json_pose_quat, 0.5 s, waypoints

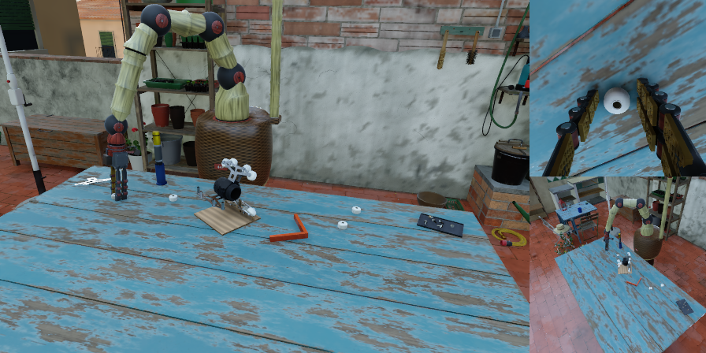R 477 -344 24, 12 -7 -99, 50 87 0, 50. Base. Camera 1550 519 664, -89 -21 -41, -24 97 2
{"arm": {"position": [0.477, -0.344, 0.024], "rotation": [0.066, 0.258, 0.964, -0.020], "gripper": 0.050}, "base": [0.000, 0.000, 0.000]}

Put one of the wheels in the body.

{"arm": {"rotation": [0.066, 0.258, 0.964, -0.021], "gripper": 0.029}}
